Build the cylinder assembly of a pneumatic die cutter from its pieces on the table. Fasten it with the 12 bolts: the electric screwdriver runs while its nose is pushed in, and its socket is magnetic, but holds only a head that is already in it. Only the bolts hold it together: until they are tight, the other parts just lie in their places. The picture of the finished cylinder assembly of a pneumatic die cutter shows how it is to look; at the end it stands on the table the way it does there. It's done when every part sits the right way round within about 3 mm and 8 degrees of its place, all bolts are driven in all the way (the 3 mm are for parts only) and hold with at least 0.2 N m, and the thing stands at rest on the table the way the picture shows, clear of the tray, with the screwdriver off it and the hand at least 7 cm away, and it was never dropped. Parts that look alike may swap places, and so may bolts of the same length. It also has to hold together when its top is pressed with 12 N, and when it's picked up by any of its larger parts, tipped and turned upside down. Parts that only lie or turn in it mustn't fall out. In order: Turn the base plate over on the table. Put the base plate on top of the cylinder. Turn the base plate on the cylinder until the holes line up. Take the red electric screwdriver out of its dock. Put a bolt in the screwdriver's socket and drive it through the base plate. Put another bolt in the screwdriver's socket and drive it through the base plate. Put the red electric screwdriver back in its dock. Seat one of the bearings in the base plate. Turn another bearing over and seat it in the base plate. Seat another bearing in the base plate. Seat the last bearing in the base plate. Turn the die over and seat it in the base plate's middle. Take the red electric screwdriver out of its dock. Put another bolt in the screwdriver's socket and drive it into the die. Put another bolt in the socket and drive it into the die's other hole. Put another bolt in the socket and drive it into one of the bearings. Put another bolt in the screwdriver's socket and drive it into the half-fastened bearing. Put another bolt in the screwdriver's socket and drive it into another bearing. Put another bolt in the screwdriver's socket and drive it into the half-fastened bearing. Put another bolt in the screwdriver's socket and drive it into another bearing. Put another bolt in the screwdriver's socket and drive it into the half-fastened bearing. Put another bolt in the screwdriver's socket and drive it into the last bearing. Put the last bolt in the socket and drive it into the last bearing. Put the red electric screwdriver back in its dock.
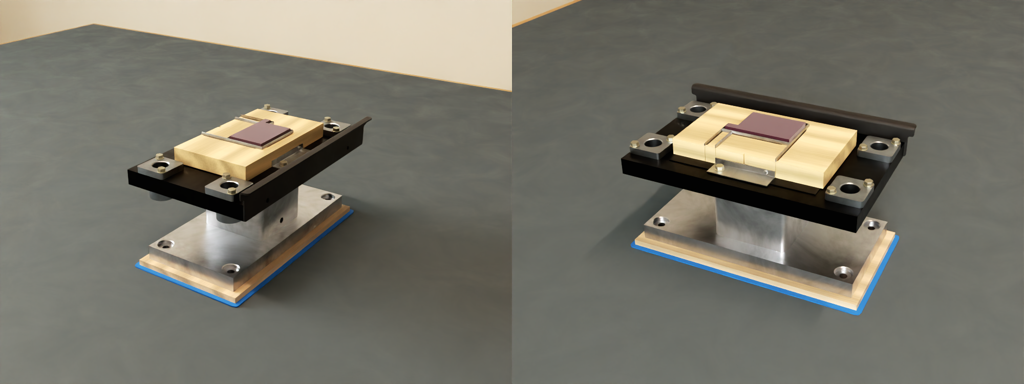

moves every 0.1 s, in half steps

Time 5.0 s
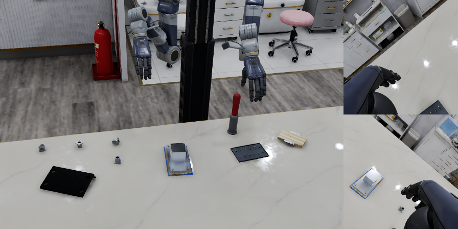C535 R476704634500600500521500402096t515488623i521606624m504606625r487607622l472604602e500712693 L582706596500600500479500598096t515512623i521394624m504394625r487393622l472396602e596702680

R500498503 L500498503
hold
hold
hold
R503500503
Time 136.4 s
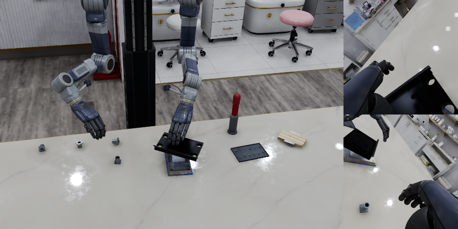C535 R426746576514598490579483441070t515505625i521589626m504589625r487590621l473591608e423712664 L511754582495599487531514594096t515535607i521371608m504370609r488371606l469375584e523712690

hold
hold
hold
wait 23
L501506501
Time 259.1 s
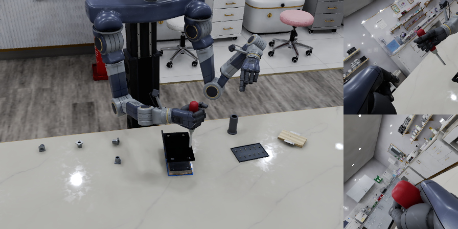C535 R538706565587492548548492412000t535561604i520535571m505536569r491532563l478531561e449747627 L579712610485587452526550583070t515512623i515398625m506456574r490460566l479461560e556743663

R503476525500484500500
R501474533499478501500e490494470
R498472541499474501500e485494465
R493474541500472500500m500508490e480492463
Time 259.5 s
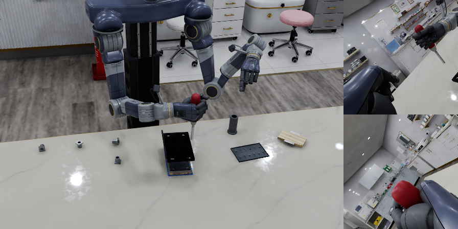C535 R538701573578491562561492421000t535561604i520535571m505536569r491532563l478531561e447746622 L579712610485587452526550583070t515512623i515398625m506456574r490460566l479461560e556743663

R490478547500468500500e477492460
R483482548499466501500m501508490e472490460
R477490548499466501500e468488462
R470498547499466501500e462486465
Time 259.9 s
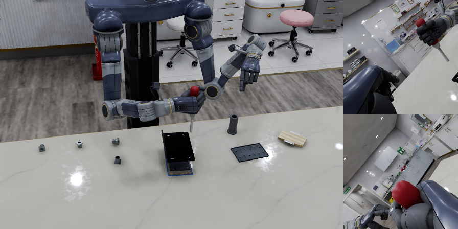C535 R534698583560491579579493439000t535561604i520535571m506536569r491532563l478531561e441744614 L579712610485587452526550583070t515512623i515398625m506456574r490460566l479461560e556743663

R465506544499466501500e459486467
R460510540499468499500e459486470
R457514534499470499500m500508490e459486473
R458516528499474501500e460486477
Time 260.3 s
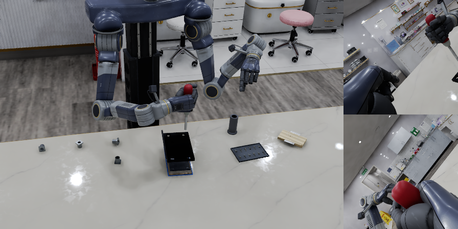C535 R525701592541491591591492459000t535561604i520535571m506536568r491532563l478531561e432741608 L579712610485587452526550583070t515512623i515398625m506456574r490460566l479461560e556743663

R460516523499478501500e463486480
R465514518497482500500e469488483
R472510514497486500500e476490487
R479506510497490500500
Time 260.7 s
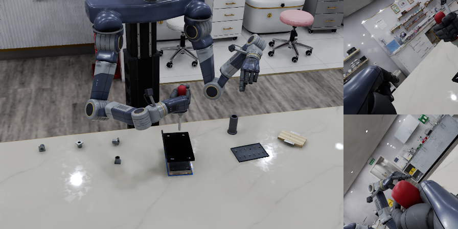C535 R518704595530491595595492470000t535561604i520535571m506535568r491532563l478531561e425739606 L579712610485587452526550583070t515512623i515398625m506456574r490460566l479461560e556743663

R489504506e492494494
R497500503500498500500
hold
R499498501497500500500m500508491
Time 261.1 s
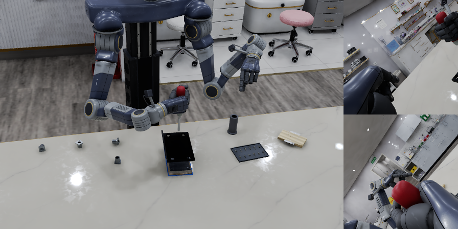C535 R517705596528491595595492471000t535561604i520535571m506535568r491532563l478531561e424739605 L579712610485587452526550583070t515512623i515398625m506456574r490460566l479461560e556743663

hold
hold
hold
hold
hold
Rr499509491
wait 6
Rr499510492
hold
hold
hold
Rm500509492
hold
Rl501510484
hold
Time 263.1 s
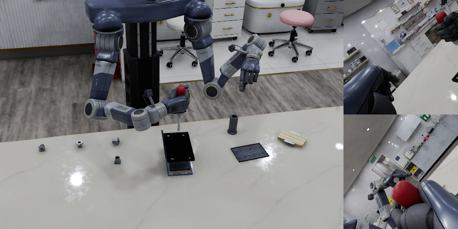C535 R517705596528491596595492471000t535561604i519535571m505536569r491532563l478531561e424739605 L579712610485587452526550583071t515512623i515397625m506456574r490460566l479461560e556743663

hold
Rm500508490
hold
hold
hold
Rl500509484
hold
Rm500508490
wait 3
L499502501500498500500t500489502i500506501
L497510497499492499500t500484501i500512501
Rm500508490 L497522492497484497500t500484497i500511500
L500544486496468496500t500488492
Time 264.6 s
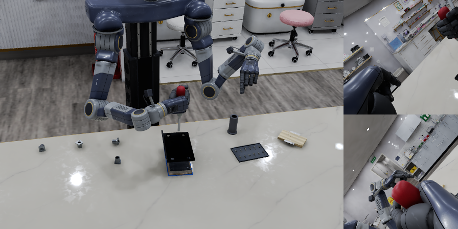C535 R517705596528491596595492471000t535561604i519535571m505536569r491532563l478531561e424739605 L579714609489586451521550584049t515497624i515409626m506456574r490460566l479461560e552745666

L500564480494456494500t501488484i500508489
Rm500508490 L499574479494448492500t501491486i501511482
L500578477494444492500t501489490i501510484
Rr500510492 L503580477494442492500t501489496i501509491
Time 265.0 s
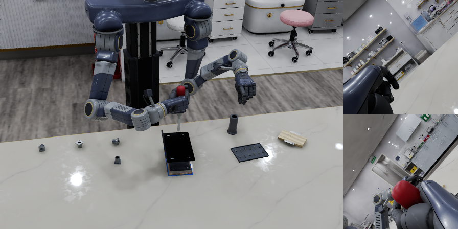C535 R517705596528491596595492471000t535561604i519535571m505536568r491532563l478531561e424739605 L580730603511585448492553585029t516483608i516422609m506456574r490460566l479461560e528749686

L503578477493444490500t501489499i501510498
Ri502512487 L501568479494450492500t501490500i501512500e452478571
L499558482496458496500t500494500i501512500
L501554484497462500500i501511500
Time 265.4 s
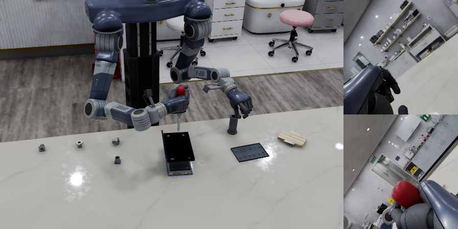C535 R517705596528491596595492471000t535561604i520535571m505536568r491532563l478531561e424739605 L582745599533583455464556575010t517471607i517435608m506456574r490460566l479461560e516745702

L507558487501458507500t500496500i501505500
L518562493507452516500t500495500i500503500
Rr499509492 L531558500513450524500t500501499i501504499r500500499
L540554509514452531500t501494495i502512494m500500497r500500497l500499498
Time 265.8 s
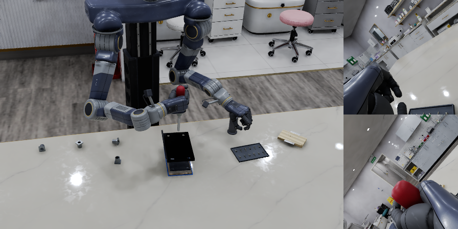C535 R517705596528491596595492471000t535561604i520535571m505536568r491532563l478531561e424739605 L586759597536589471435546561003t517466607i518441608m506456574r490460566l479461560e517746696

L540550514515452535500t502486491i504517489l501500497
L535548516515454538500t502482490i503516489m500500497r500500497l501499497
L532548516514458537500t499506504i498492505m500500499r500500499l501500500
L530550513513462533500t499503503m500500502r500500502l500500502
